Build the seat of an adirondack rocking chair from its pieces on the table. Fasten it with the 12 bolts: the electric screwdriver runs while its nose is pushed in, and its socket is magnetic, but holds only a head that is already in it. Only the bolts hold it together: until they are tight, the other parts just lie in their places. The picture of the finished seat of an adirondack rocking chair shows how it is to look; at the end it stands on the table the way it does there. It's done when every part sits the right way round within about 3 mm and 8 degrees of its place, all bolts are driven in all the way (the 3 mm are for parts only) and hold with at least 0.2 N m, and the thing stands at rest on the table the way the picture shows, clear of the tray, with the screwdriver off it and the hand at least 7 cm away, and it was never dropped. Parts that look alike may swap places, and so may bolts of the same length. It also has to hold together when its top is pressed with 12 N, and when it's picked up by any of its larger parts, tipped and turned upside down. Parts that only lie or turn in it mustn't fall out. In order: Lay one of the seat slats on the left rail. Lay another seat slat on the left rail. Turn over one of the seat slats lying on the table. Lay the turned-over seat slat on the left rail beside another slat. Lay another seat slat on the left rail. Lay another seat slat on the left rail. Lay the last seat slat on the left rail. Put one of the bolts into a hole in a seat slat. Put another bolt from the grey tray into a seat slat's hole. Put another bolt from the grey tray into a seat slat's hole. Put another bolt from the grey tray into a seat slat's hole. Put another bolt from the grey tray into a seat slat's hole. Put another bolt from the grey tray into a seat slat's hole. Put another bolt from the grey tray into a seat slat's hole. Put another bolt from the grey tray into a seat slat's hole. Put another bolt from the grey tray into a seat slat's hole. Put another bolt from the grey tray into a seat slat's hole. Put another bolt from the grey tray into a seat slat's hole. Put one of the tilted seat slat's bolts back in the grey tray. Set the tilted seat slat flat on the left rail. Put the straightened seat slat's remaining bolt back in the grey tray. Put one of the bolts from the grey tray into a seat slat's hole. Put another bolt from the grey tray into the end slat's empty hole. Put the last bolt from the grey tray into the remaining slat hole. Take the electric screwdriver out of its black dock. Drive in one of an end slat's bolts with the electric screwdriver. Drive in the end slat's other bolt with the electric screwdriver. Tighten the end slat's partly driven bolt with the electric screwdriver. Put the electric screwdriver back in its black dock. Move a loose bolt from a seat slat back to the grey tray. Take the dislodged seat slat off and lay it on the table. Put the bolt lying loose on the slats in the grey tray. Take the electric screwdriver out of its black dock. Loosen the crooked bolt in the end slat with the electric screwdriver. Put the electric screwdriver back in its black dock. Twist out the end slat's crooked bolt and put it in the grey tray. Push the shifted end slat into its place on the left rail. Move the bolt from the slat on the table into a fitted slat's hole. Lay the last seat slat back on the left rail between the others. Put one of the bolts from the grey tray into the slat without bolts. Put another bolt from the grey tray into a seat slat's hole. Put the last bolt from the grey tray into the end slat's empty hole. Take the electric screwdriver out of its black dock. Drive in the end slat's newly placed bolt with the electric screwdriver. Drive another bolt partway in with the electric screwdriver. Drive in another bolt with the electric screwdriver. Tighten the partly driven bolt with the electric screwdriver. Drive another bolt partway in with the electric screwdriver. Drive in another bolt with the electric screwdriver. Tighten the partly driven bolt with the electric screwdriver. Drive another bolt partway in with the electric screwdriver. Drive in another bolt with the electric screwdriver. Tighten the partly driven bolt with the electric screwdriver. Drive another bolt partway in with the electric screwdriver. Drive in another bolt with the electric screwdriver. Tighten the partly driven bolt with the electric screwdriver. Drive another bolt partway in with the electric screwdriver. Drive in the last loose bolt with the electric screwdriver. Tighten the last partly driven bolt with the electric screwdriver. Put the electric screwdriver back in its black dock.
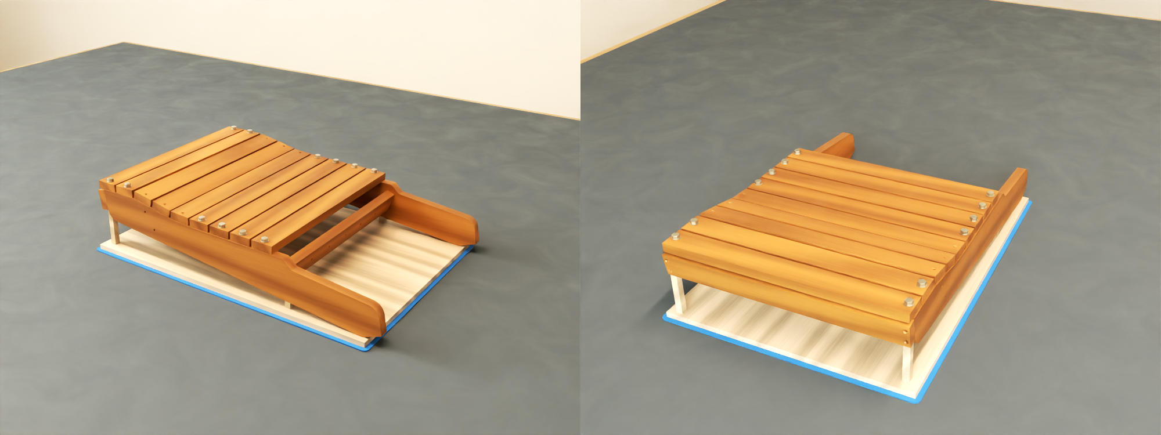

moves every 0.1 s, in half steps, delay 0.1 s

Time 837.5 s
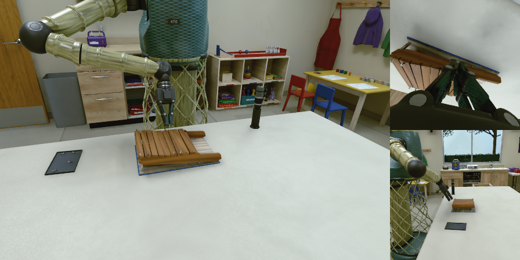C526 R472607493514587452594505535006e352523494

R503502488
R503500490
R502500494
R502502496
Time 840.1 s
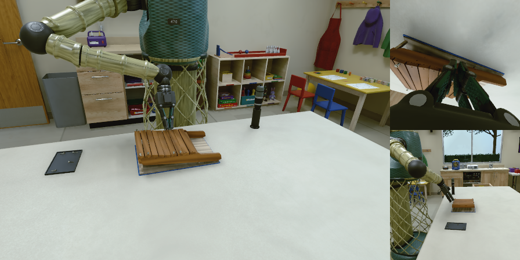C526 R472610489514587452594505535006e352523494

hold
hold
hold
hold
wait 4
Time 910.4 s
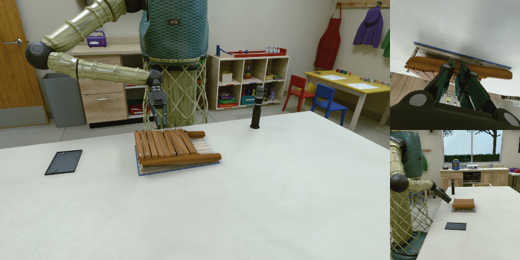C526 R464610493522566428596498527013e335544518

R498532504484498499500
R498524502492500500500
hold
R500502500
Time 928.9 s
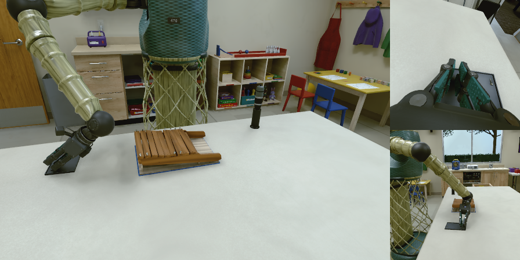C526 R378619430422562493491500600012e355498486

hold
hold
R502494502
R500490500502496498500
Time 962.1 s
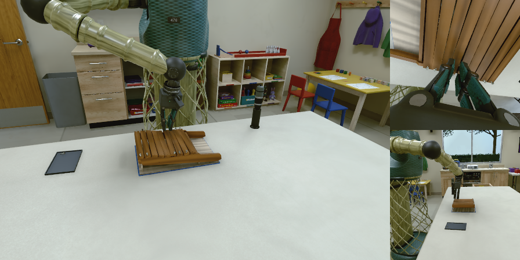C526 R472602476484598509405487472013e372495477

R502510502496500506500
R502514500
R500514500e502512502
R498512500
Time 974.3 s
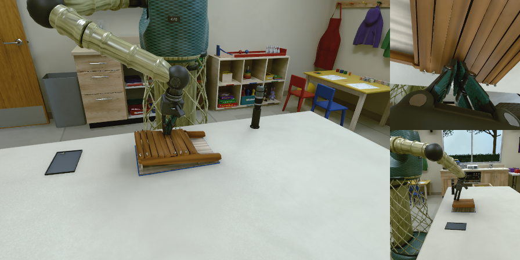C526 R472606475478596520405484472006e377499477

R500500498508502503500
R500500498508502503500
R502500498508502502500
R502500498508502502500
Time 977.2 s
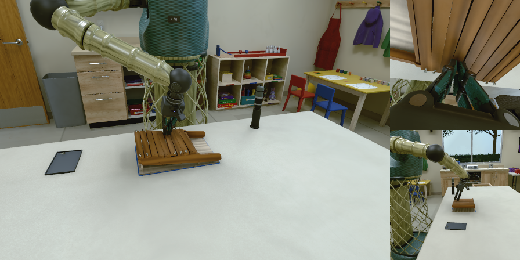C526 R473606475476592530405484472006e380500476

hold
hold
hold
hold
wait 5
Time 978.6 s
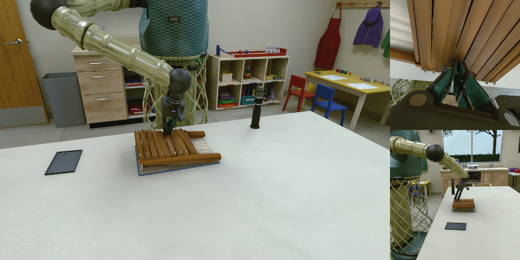C526 R473606475476592530405484472006e380500476

hold
hold
hold
hold
hold
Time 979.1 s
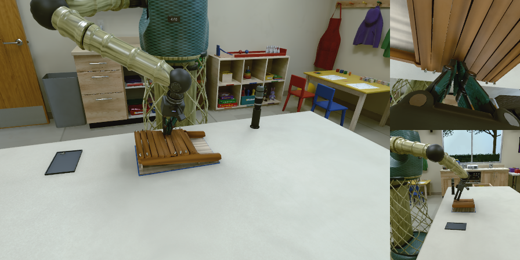C526 R473606475476592530405484472006e380500476

R500500500
R500498500
R500494500
R500490500
R500486500
R500486500
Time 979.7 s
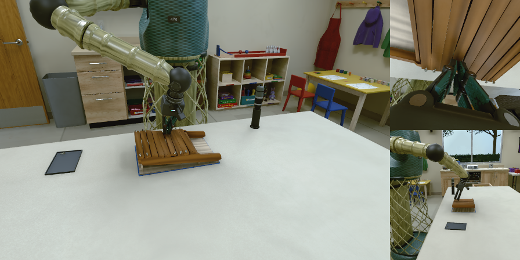C526 R472605474476592530405484472006e379499476

hold
hold
hold
hold
hold
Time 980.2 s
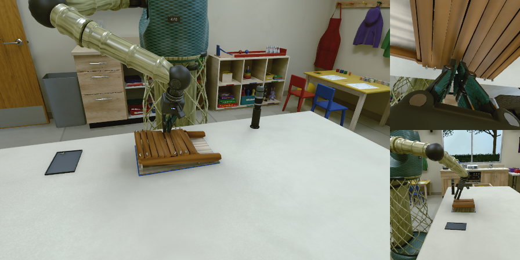C526 R472603474476592530405484472006e379498476

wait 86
R500492502
R500476502e492494500
R490460497498502502500
R463454488495510510500
R437462478489520519500
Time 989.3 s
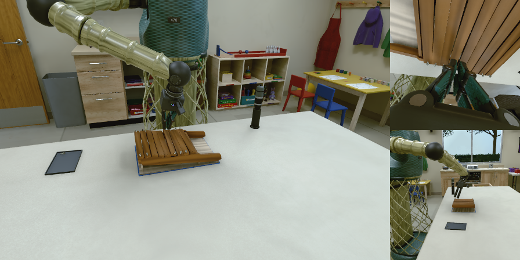C526 R471598474476592529405484473006e377496476

R416486471480532527500
R406506466470540534500e469476510
R402514464466542534500
R400518466462542534500
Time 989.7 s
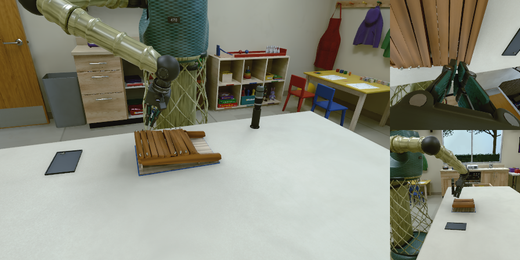C526 R455594468465591523407464497006e370489478

R400518468460540533500
R400514466458540531500e471492512
R400514466456540529500
R400516466456538527500
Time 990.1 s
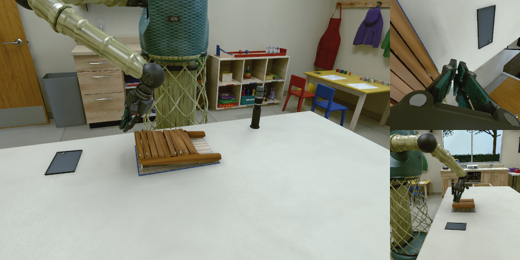C526 R433598461449585511422449537006e363485480

R400514464451536525500e473500514
R402514464449536523500
R404516464447534521500
R404518466447532521500e471516516
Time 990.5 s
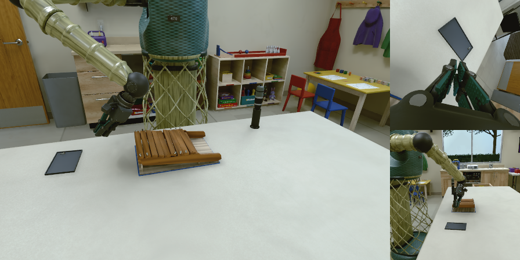C526 R414600455437578500444454569006e356485484

R402518464445530519500
R406522468447526515500
R414532471453520511500
R430544476462514508500
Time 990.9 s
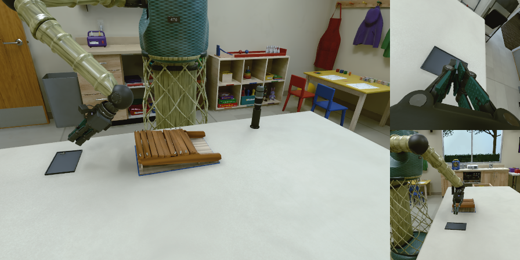C526 R390605446425565488471484594006e350488487

R459546487480508505500e496536506
R486540495492502502500
R498522498
hold
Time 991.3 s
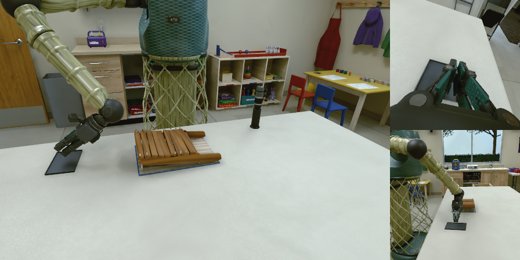C526 R380614443421559483478500598006e349495488

R502500502
hold
hold
hold
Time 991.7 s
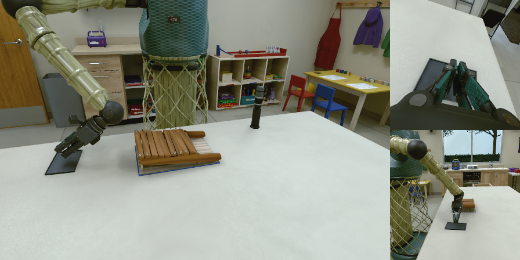C526 R380615443421559482478500597006e349495488

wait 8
R500500500
R502504500
R502510500
R502512500
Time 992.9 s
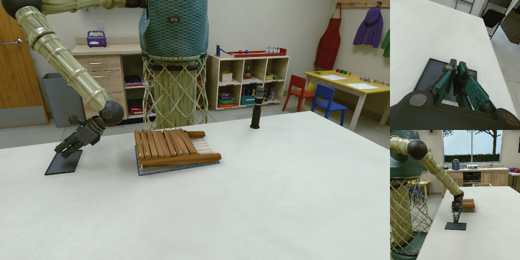C526 R380615443421559482478500597006e350495488

R502510498
R502508500
R500508500
R500506500
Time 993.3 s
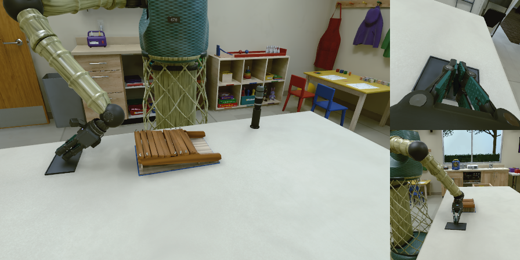C526 R381617442421558482478500597006e351497488

R500504500
R502504502
hold
hold
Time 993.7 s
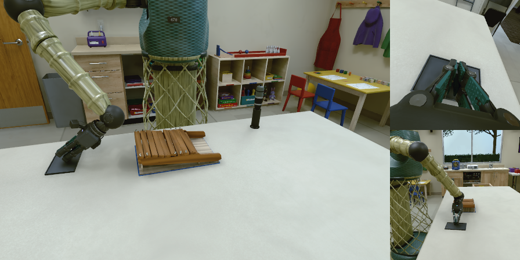C526 R380619442421559482478500597006e351498488

R500500500
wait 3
R500500502500500500514
R500500502500500500508
hold
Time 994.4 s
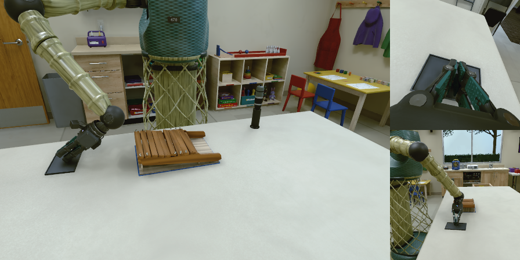C526 R380619443421559482478500597013e351498488

R502498500
hold
hold
R500498500
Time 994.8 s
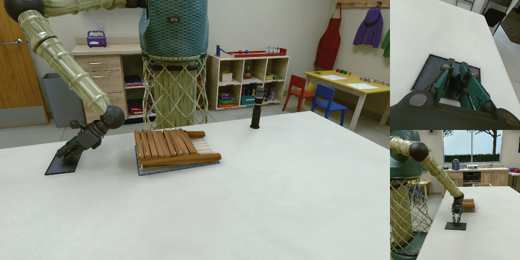C526 R381619443421559482478500597014e351498488

R500494500
R500490500502500498500
R498490500503500488500
R496492498505500478500
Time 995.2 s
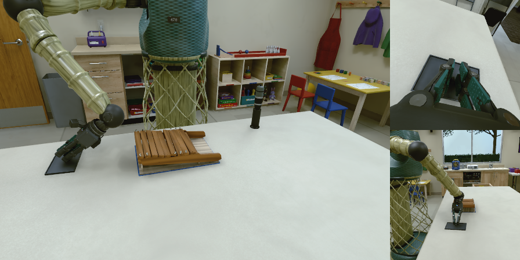C526 R380618443421559482478500597014e351497488

R492494498504500472500
R492494498506500472500
R492494498506500472500e446486537
R496494496506500476500
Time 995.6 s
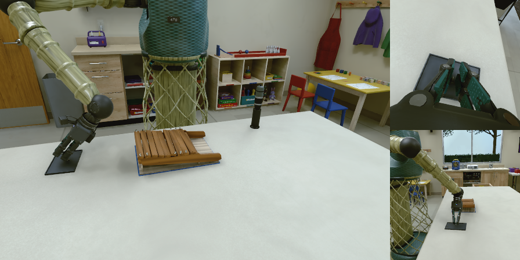C526 R379617442435575485478500597014e341492494

R496496500503500486500
hold
hold
hold
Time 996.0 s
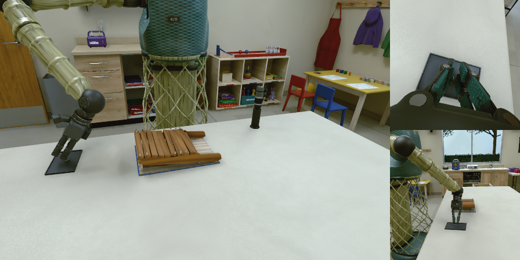C526 R378616442442581487478500597014e335491498

hold
hold
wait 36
R502494500
R502476502
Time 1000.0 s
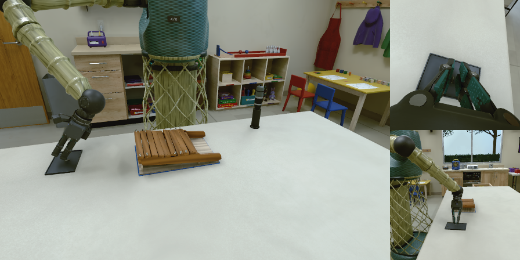C526 R378616442442581487478500597014e335491498

R504454502500502498500
R514432501496508496500e479470515
R528424502492514493500
R548432501487522489500
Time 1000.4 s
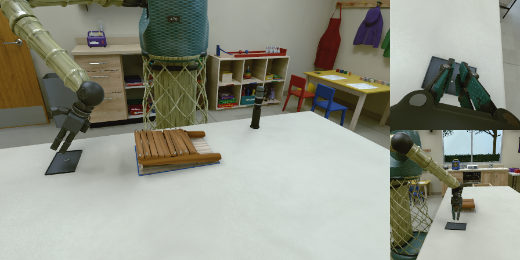C526 R379609442443581487479501598014e332486500

R566454500485528485500
R578474499485530485500
R584488499485530485500e527516478
R584496499485530483500
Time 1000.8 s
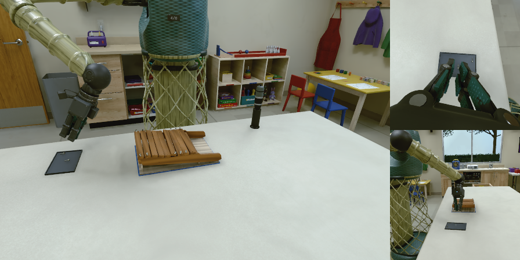C526 R393596442450586488499514599014e333483499

R584500501487532483500
R586500501487532483500
R588502501487532485500e537524476
R584500499487532485500
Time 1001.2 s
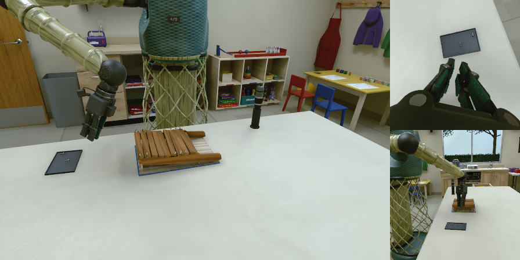C526 R411596442458590490525522594014e340487494

R584500499489532485500
R584500499489532485500e537524480
R584502501489532485500
R584502501491534485500
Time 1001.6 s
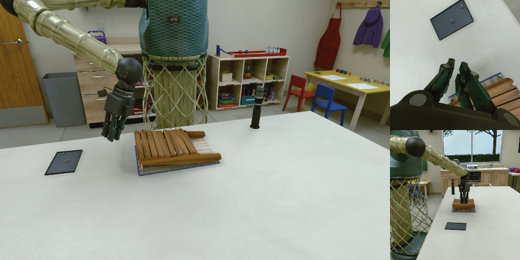C526 R429596442465593491549526583014e348492489

R584500499491534485500
R586502499493534484500e539528484
R586500499493534484500
R586500501493534484500
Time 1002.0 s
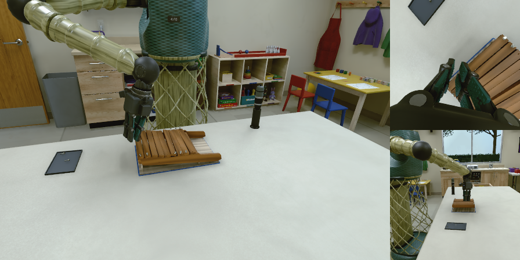C526 R448596441474596493572524565014e357498484

R586498501493534484500
R586498499495534484500e543530487
R586502499495532486500
R586506501497528488500
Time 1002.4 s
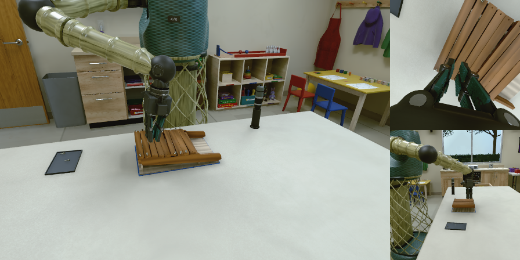C526 R466596441483598494588518544014e367503481

R578512501497522490500
R552526503
R524530501e520526501
R506520500
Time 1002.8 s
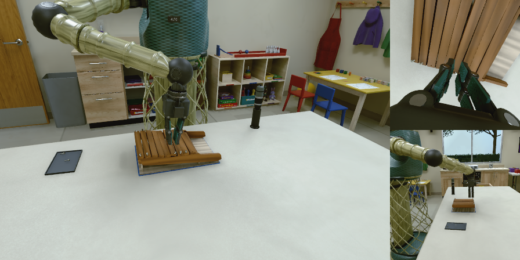C526 R482600441489599495595512529014e378508478

hold
hold
R500498502500502500500
hold
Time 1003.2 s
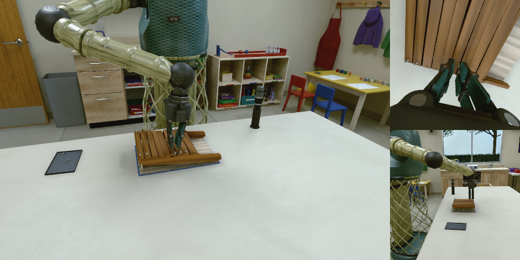C526 R483602441489599495595512529014e379511479

hold
hold
hold
hold
hold
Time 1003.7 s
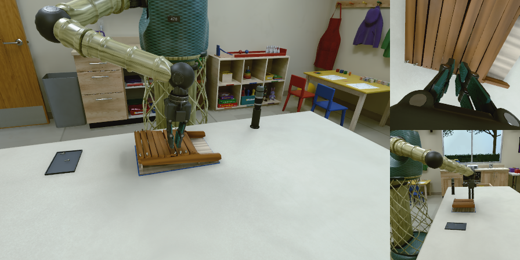C526 R483602441489599495595512528014e379511479

hold
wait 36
R500502500500492500500
R498504498502480502500
R498504498502474504500
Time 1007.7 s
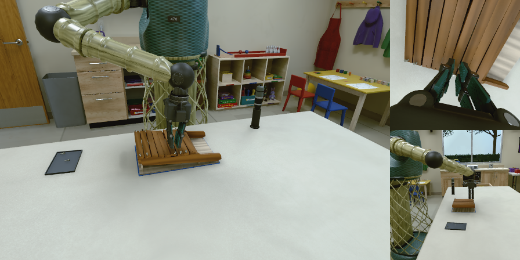C526 R483602441489599495594512532014e379511479

R498506500502470506500
R498506500502470506500
R498504498502472506500
R498506498502480504500
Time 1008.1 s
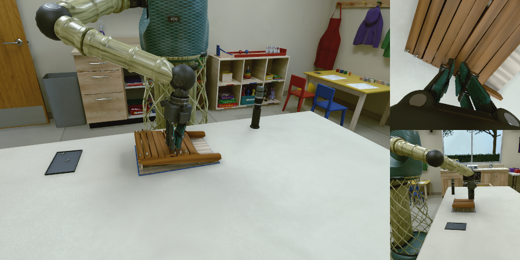C526 R482604441486599494585515550014e381509478

R498506500
R498506500500498500500
R500504500
R500502500
